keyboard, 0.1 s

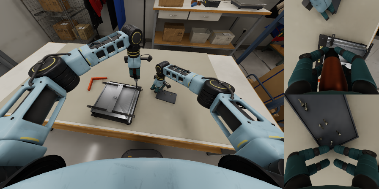R 124 598 457, 0 100 0, -74 0 -67, 8, tips 19 -12 109, 19 12 109, -19 12 109, -19 -12 109. L -39 401 416, 1 100 -2, 0 -2 -100, 11, tips 19 14 130, 19 -13 130, -19 -5 129, -19 5 129. Base. Head 0 55. Camera 611, 0 82 57, 100 0 0

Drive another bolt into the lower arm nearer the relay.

L> f2 w1 x11
